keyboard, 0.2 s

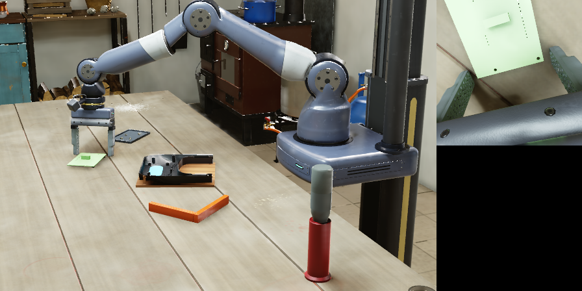R -352 589 1813, -2 99 -14, -99 0 17, 90. Base. Camera 604, 0 30 95, 100 1 0

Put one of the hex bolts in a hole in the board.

> r8
